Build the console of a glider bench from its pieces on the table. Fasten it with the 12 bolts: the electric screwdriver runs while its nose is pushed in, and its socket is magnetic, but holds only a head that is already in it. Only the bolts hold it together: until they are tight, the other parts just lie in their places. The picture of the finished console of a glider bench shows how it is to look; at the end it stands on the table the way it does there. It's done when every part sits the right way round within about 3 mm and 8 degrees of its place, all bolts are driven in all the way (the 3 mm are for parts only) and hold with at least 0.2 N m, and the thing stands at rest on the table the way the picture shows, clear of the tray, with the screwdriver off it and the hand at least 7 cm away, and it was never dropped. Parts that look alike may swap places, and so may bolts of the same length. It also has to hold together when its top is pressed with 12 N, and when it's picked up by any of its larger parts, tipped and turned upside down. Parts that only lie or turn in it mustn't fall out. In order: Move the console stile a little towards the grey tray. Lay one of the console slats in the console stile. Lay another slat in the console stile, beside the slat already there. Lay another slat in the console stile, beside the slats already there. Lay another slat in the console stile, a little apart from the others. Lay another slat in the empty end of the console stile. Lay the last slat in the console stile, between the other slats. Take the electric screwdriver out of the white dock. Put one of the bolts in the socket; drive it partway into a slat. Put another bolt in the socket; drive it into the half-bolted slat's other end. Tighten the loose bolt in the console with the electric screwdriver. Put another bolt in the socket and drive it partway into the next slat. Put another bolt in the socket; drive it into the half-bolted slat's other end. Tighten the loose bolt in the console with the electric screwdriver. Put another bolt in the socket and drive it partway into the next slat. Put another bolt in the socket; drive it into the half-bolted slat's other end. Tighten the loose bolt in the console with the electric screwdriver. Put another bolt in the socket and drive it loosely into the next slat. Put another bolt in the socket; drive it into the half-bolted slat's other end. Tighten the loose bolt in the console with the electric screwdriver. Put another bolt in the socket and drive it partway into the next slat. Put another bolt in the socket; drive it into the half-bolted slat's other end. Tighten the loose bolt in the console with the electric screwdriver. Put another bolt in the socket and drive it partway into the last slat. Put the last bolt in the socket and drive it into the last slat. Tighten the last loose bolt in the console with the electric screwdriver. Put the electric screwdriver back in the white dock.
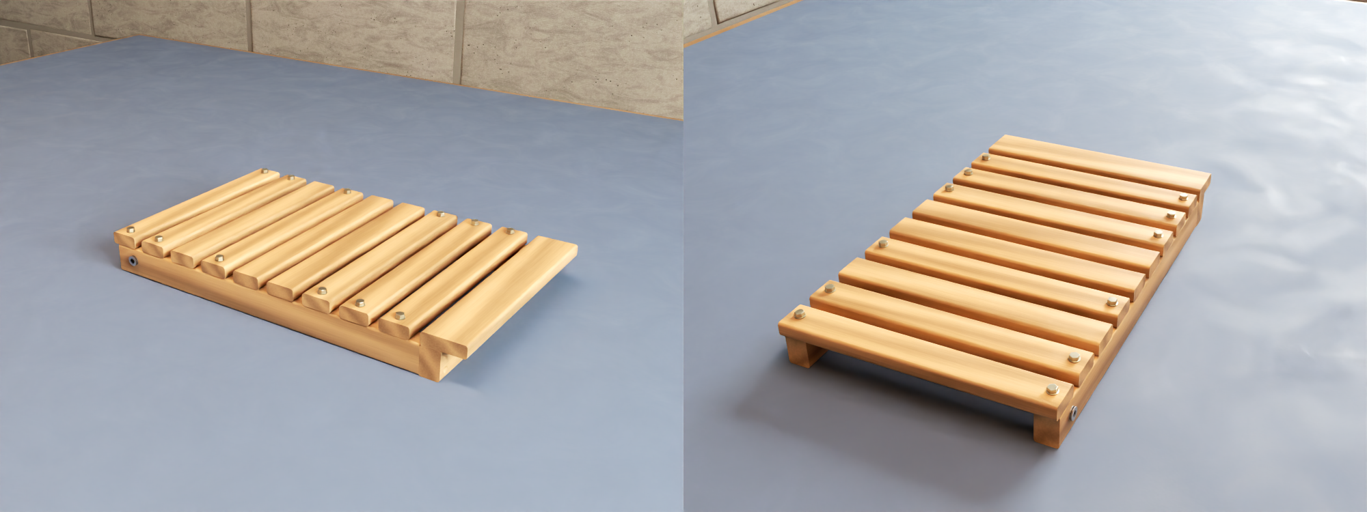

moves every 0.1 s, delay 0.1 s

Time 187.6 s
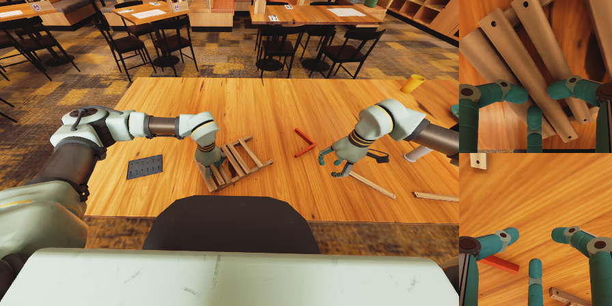C554 R595628327500600500412500452045t500469647i526515647m474515647e636561271 L478641332500600501588499547023t500524633i514490631m486490631e409573321

hold
hold
hold
hold
hold
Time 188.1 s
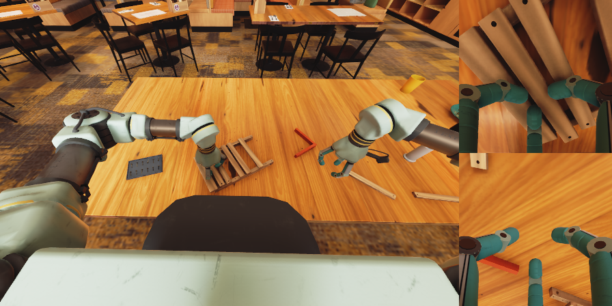C554 R595628327500600500412500452045t500469647i526515647m474515647e636561271 L478642332500600501588499547023t500524633i514490631m486490631e409574321

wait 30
Li500503499
hold
Li499502499m501502499
L499499499
L498500500501501501500
L498501500
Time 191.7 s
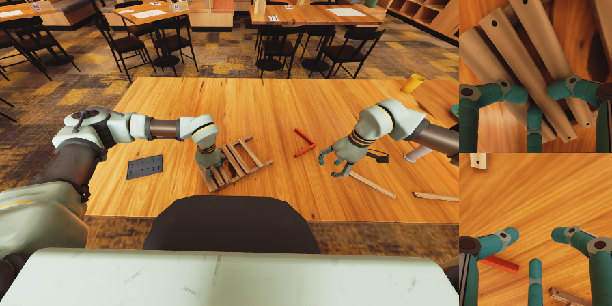C554 R595628327500600500412500452045t500469647i526515647m474515647e636561271 L478642332500600501588500547023t500524633i515490631m486490631e409574321

Lt500496498
L499500500500500500500
L499499499
hold
Lm501503499
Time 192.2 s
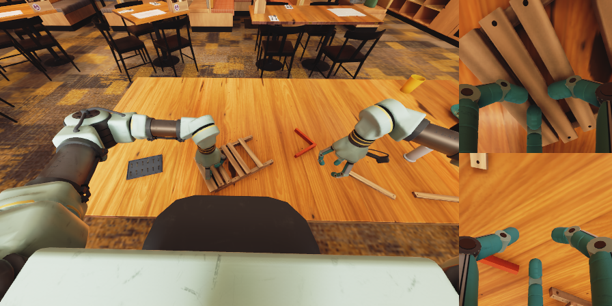C554 R595628327500600500412500452045t500469647i526515647m474515647e636561271 L478642332499600501588500547023t500524633i514490631m486490631e410574321

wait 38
L500498499
hold
L500498499500499500500
hold
hold
hold
hold
hold
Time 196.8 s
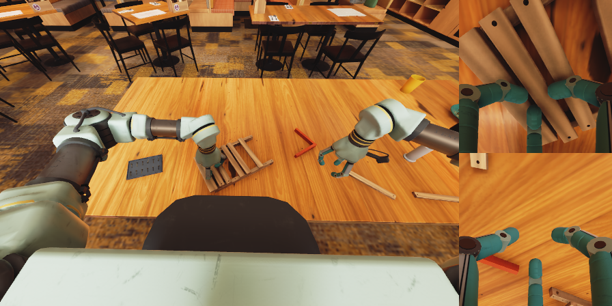C554 R595628327500600500412500452045t500469647i526515647m474515647e636561271 L478642332499600501588500547023t500524633i514490631m486490631e410574321

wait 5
Lt500498499i500501499m500501499
Lt500501500i501500500m499500500
Lt500502500i502499500m498499500
Lt500503500i503498500m497498500
Lt500504500i506497501m493496501
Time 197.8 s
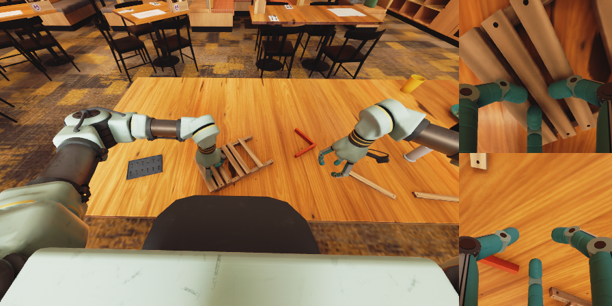C554 R595628327500600500412500452045t500469647i526515647m474515647e636561271 L478642332499600501588500547028t500527633i517489631m484489631e410574321

Lt500501500i506497501
Li505498501m495498501
Li503499501m497500501
Lt500499500
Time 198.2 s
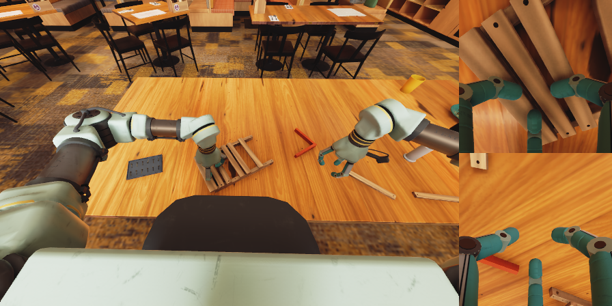C554 R595628327500600500412500452045t500469647i526515647m474515647e636561271 L478642332499600501588500547036t500527633i523487632m478487633e410574321

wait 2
Li501500500m499500500
L499488500t500504500i504498500m496498500
L499472500
L487463500
L467467498m498499500
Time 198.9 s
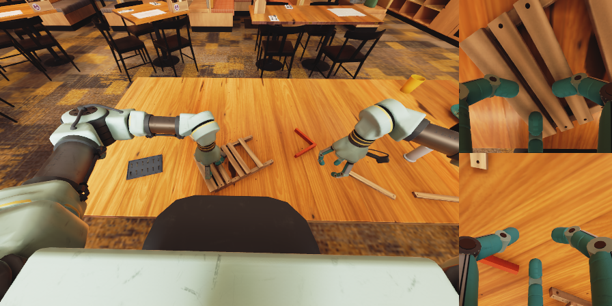C554 R594628327500600500412499452045t500469647i526515647m474515647e636561271 L478636333499600502588500547044t500530633i526485632m474485633e409570322

L446477496
L434487495499500499500
L429491496
L428494497
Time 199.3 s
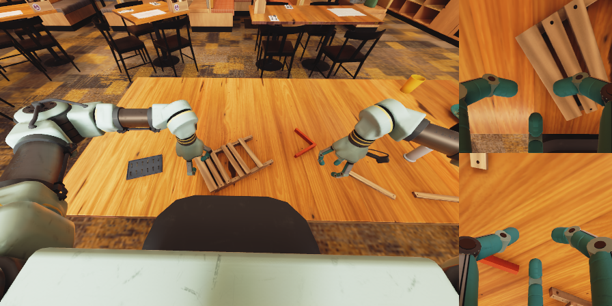C554 R594628327500600500412500452045t500469647i526515647m474515647e636561271 L458630332500600501588500547045t500531633i526485632m473485633e391564313

L429494498
L429495498
L429495498
L428495496
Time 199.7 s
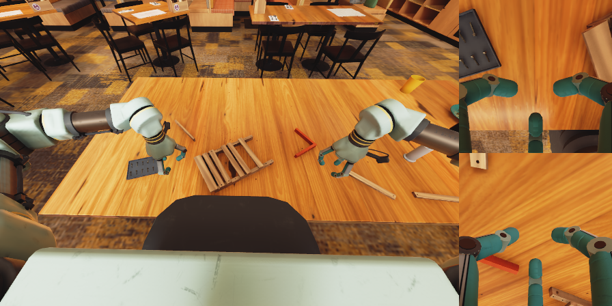C554 R595628328500600500412500452045t500469647i526515647m474515647e636561271 L432628331500600501588500547045t500531633i526485632m473485633e373560298

L429495496499500500500
L432496497
L442497498
L457497499500500500500
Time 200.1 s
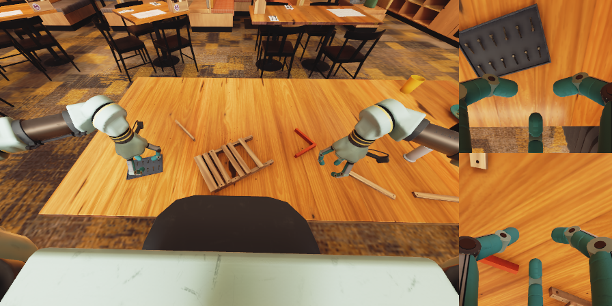C554 R595628328500600500412500452045t500469647i526515647m474515647e636561271 L412627331501600500588500547045t500531633i526485632m473485633e363557282

L474497499
hold
hold
L499499499
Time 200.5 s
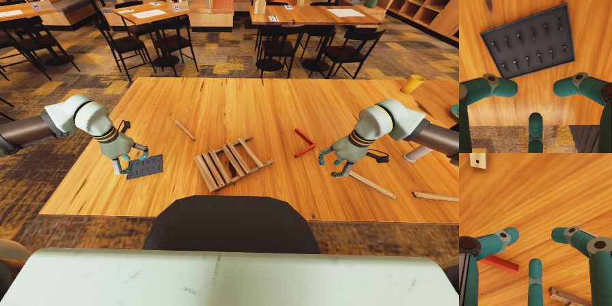C554 R595628328500600500412500452045t500469647i526515647m474515647e636561271 L406627331501600500588499547045t500531633i526485632m473485633e361556278

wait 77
Rm499501500
Rt500493502i507504502m493504502
Rt500477504i521512504m479512504
Rt500462503i534520502m466520502
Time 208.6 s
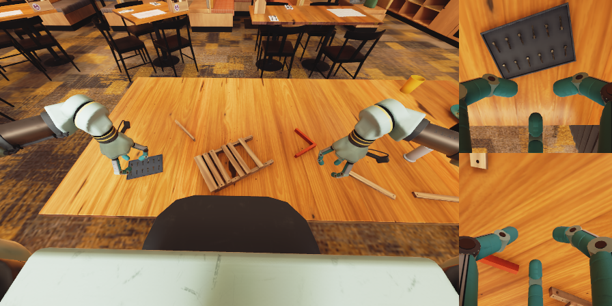C554 R595628328500600500412500452063t500460649i534520649m466520649e636561271 L406627331500600500588500547045t500531633i526485632m473485633e360556277

Rt500458498i536521498m464521498
Rt500473496i525515496m475515496
Rt500486496m487507496
hold
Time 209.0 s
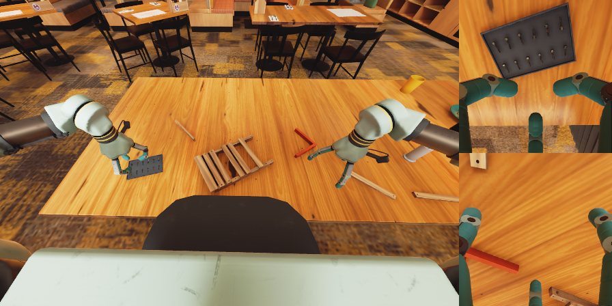C554 R595628328500600500412500452142t500419647i570541647m430540647e636561271 L406627331500600500588500547045t500531633i526485632m473485633e360556277

Ri502501499m498501499
hold
hold
Rt500501500
hold
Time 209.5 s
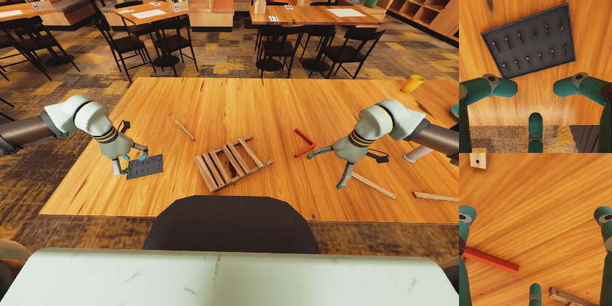C554 R595628328500600500412500452142t500418647i571541647m429541647e636561271 L406627331500600500588500547045t500531633i526485632m473485633e360556277

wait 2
R504499498t500506500i495497500m505497500
R515500496500497500500t500512500i490494500m511494500
R530502493500494500500t500512500i490494500
R545504490500491500500t500509500i491494500m509495500
R555506487501489500500t500506500i491494500m509495500
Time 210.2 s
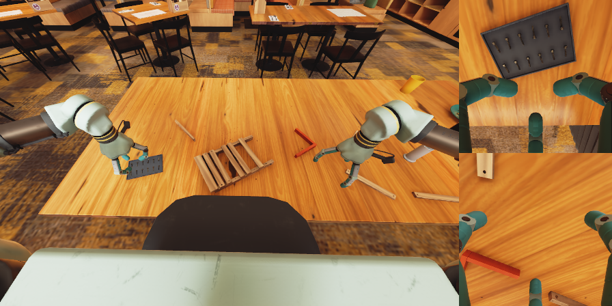C554 R603629326500600500415500447121t500432647i559534647m440535647e638560266 L406627331500600500588500547045t500531633i526485632m473485633e361556277

R561506485500488500500t500504500i491495500m509494500
R563506484500487500500t500505500i491495500m509495500
R563505485500487500500t500506500i491495500m509495500
R563505486501487500500t500508500i491495500m510495500
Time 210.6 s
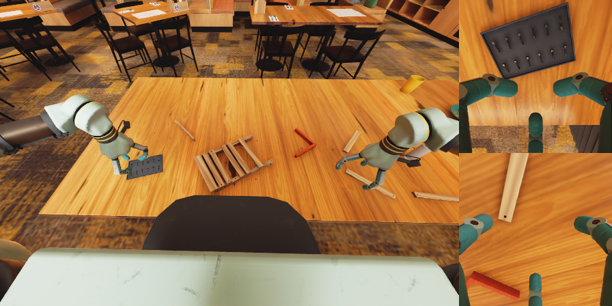C554 R623631322499600500423499436100t500438647i549528647m451528647e641558255 L405627331500600500588500547045t500531633i526485632m473485633e360556278

R561505486501488500500t500508500i490494500m510494500
R556504486500489499500t500508500i490494497m510494497
R545503488500491499500t500508500i490494492m510494492
R531502492500493499500t500508499i490494488m510494488
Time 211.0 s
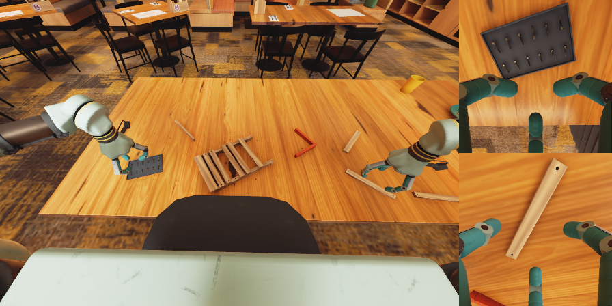C554 R642633317499600500433499426073t500449647i536521644m464521644e642557249 L405627331500600500588500547045t500531633i526485632m473485633e360556278

R517501495t500510497i491495489m509495489
Rt500512492i496498494m504498494
Rt500512489i497499497m502499497
Rt500511492
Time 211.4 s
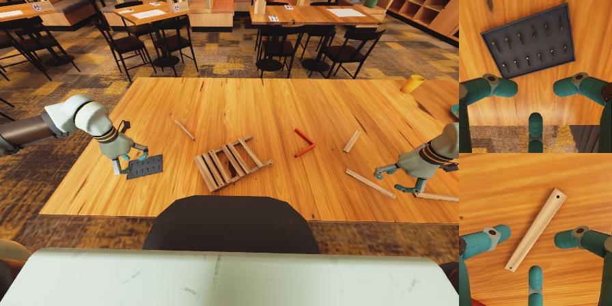C554 R647634316499600500435499424051t500463639i528516633m472516633e642557248 L405627331500600500588500547045t500531633i526485632m473485633e360556278

Rt500510498i491495495m509495495
Rt500512499i483490490m517490490
Rt500514495i480488487m520488487
Rt500492500i507504504m493504504
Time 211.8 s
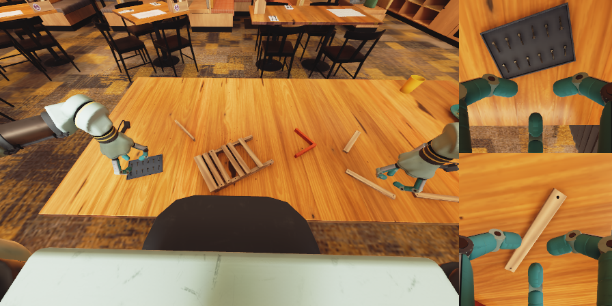C554 R647634316500600500435500424018t500478635i513507624m487507624e642557248 L405627331500600500588500547045t500531633i526485632m473485633e360556278

Rt500491499i514508508
hold
Rt500498498
hold
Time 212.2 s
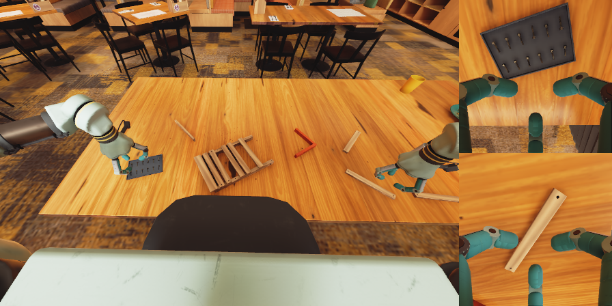C554 R647634316500600500435500424045t500469633i526515632m474515633e643557248 L405627331500600500588500547045t500531633i526485632m473485633e360556278

Rt500500499
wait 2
R498502500
R492512502e499501509
R486522504
R483527506
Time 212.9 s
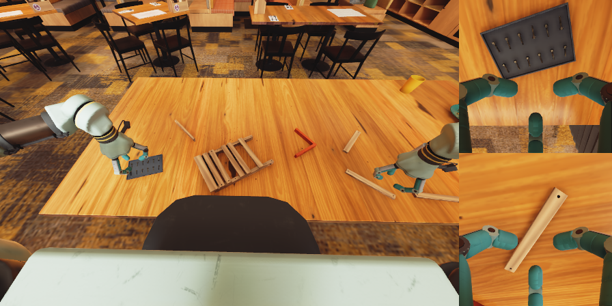C554 R645636317500600500435499424045t500469633i526515632m474515633e642557250 L405627331500600500588500547045t500531633i526485632m473485633e360556278

R485527505
R490523503
R495518500
R498515499
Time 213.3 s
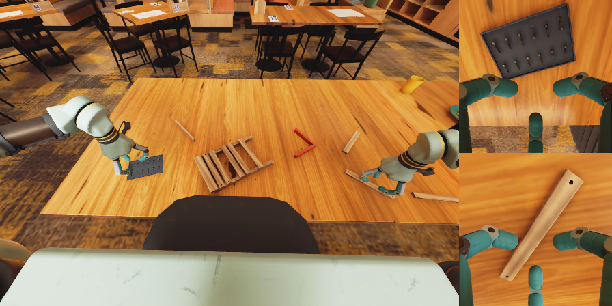C554 R641647319500600500435499424045t500469633i526515632m474515633e641560253 L406628331500600500588500547045t500531633i526485632m473485633e360557278

R500512499
hold
R500503500
hold
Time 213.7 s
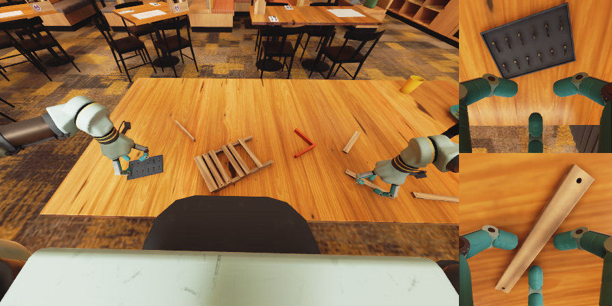C554 R641650319500600500435500424045t500469633i526515632m474515633e641562254 L405628331500600500588500547045t500531633i526485632m473485633e360557278

R499499499
Ri499499500m501499500
Rt500509500i492495500m509495500
Rt500510500i490494500m510494500
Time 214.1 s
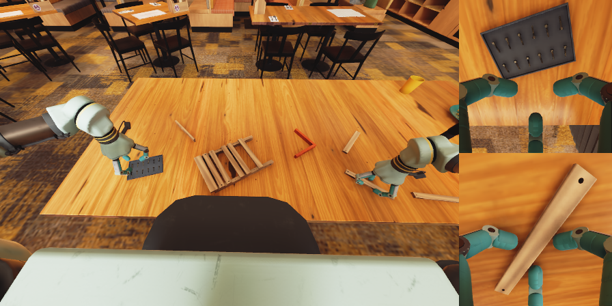C554 R641650319500600500435500424036t500474633i523513633m478513633e641562254 L405628331500600500588500547045t500531633i526485632m473485633e360557278

Rt500506500i494497500m505497500
Rt500503500i496497500m504498500
Rt500500499i499498499m502498499
Rt500502498i496497497m504497497
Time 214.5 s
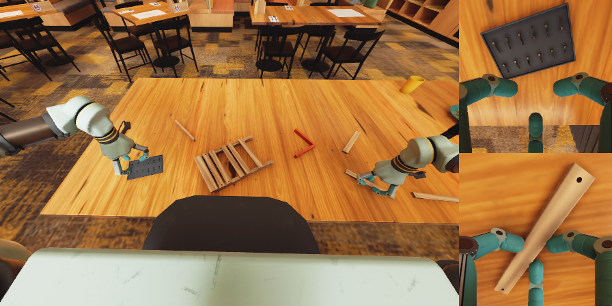C554 R641650319500600500435500424028t500476633i518511633m482511633e641562254 L406628331500600500588500547045t500531633i526485632m473485633e360557278

hold
Rt500504498i496496497m504496497
Ri498496499m503496499
Rm502496499
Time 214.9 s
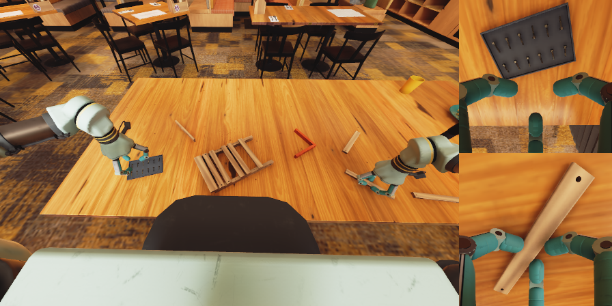C554 R641650319500600500435500424025t500476632i516511632m485511632e641562254 L406628331500600500588500547045t500531633i526485632m473485633e360557278

R500495499
R500490500
R500481501m501496499
R499474501i497497498m503497498
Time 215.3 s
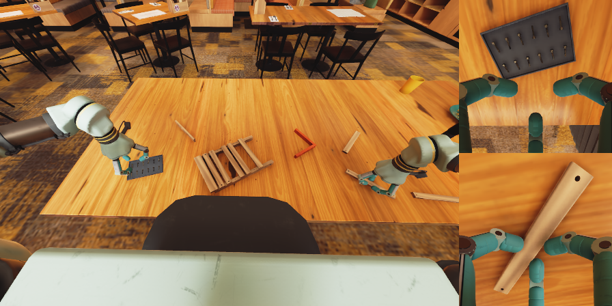C554 R641648319500600500435500424025t500476633i516510632m485510632e641561254 L405628331500600500588500547045t500531633i526485632m473485633e360557278

R500469500
R500468499
R500475499m502497498
R500485499i499497499
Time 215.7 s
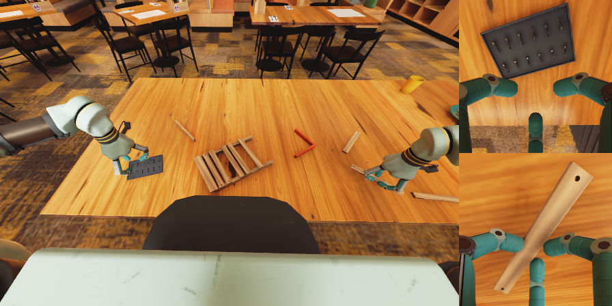C554 R641638319500600500435500424023t500476633i515510631m486510631e642558251 L406628331500600500588500547045t500531633i526485632m473485633e360557278

Rm501497499
hold
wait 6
Rm500496499
hold
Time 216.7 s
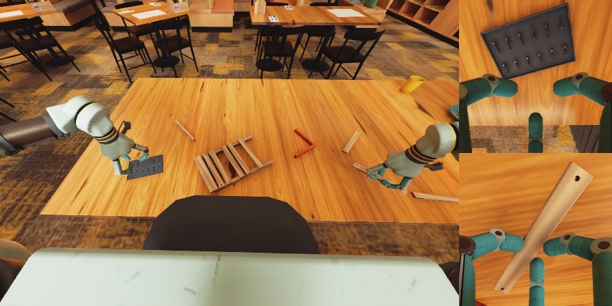C554 R641637319500600500435500424023t500476633i515510631m486510632e642558251 L405628331500600500588500547045t500531633i526485632m473485633e360557278

Rm501497499
hold
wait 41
R497498499500501500500
R487499500
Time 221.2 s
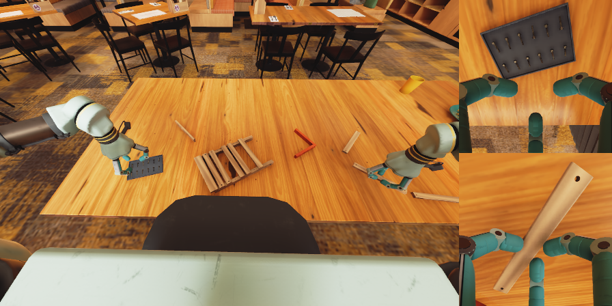C554 R641637319500600500435499424023t500476633i514510631m486510632e642558251 L405628331500600500588500547045t500531633i526485632m473485633e360557278

R473499502500502500500
R455500505500503500500
R443499508500504500500
R435499509500505500500
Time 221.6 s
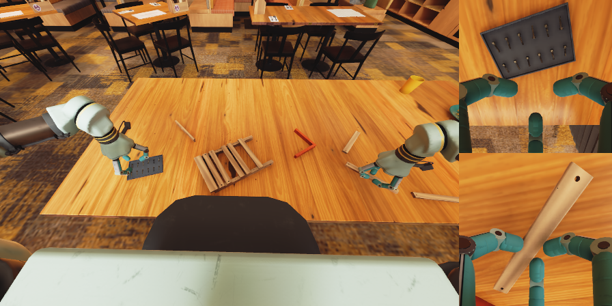C554 R626637321500600500432500427023t500476633i514510631m486510632e641559254 L405628331500600500588500547045t500531633i526485632m473485633e360557278

R434499508500505500500
R434500508500505500500m502498498e491507532
R434501508500505500500
R433501508500504500500
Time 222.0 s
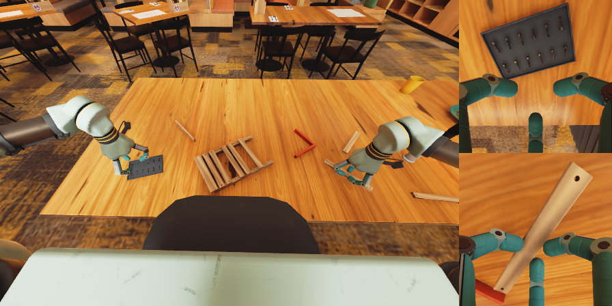C554 R604638324500600500428500431023t500476633i514510631m487510631e639562263 L406628331500600500588500547045t500531633i526485632m473485633e361557278

R432502507500504501500m501497499
R431501508500505501500m500497499
R431500508500505501500
R431499508500505500500
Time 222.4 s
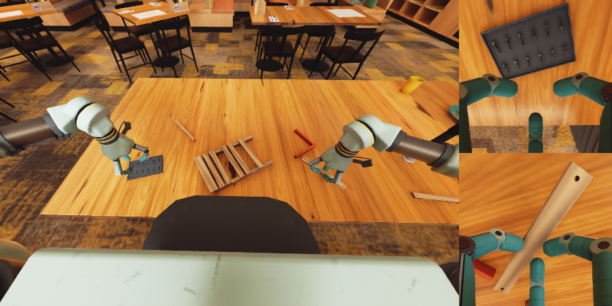C554 R584639327500600500425499434023t500476633i514510631m486510631e633567277 L406628331500600500588500547045t500531633i526485632m473485633e361557278

R433499508500505500500m501497499
R434499508500505500500e464513549
R435500508500505500500
R434500508500504500500
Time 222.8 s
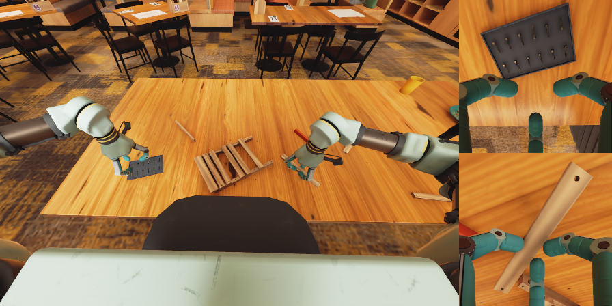C554 R559639330500600499421499439023t500476633i514510631m487510631e622571293 L406628331500600500588500547045t500531633i526485632m473485633e361557277

R433500509501504500500
R433499509501505501500
R434499509501505501500
R434500508500505501500
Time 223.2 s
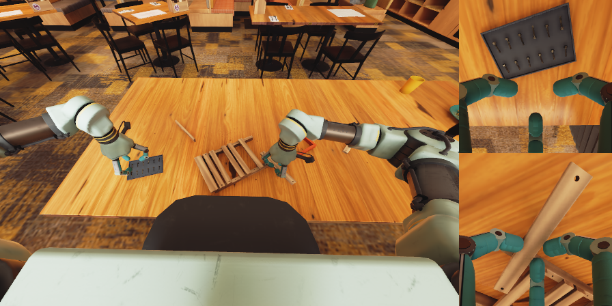C554 R540639333500600500418500443023t500476633i514510631m487510631e605576307 L406628331500600500588500547045t500531633i526485632m473485633e361557277

R434501508500505500500
R433501508500505500500
R434501509500505500500
R434500509500505500500
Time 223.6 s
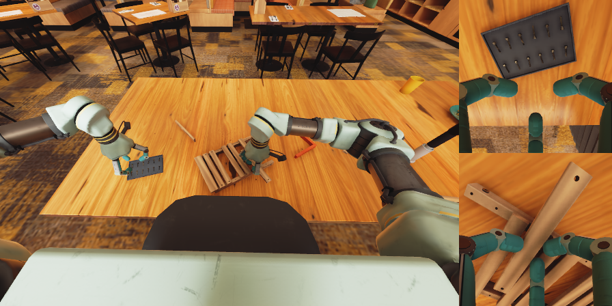C554 R517640336500600499415500448023t500476633i514510631m487510631e585579318 L406628331500600500588500547045t500531633i526485632m473485633e361557277

R436499509501504500500
R443499507501504501500
R453498505501503501500
R467499503
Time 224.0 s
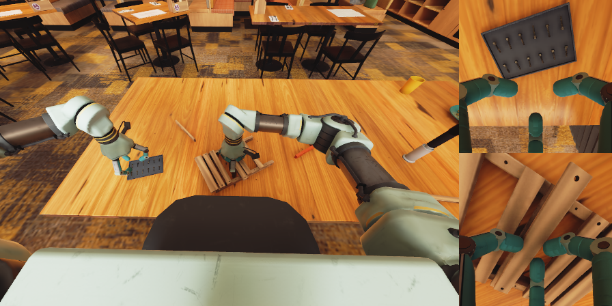C554 R496640339500600500412500452023t500476633i514510631m487510631e566580323 L406628330501600500588500547045t500531633i526485632m473485633e361557277

R480499501
R490499500500501500500
hold
hold
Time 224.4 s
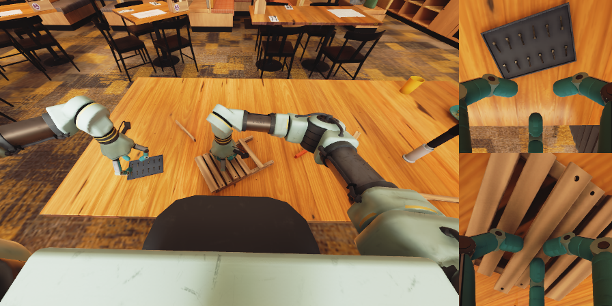C554 R492640340500600500412500453023t500476633i514510631m487510631e561580323 L406628330501600500588500547045t500531633i526485632m473485633e361557277

hold
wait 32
R502500500
R504502500501499500500
R504505500
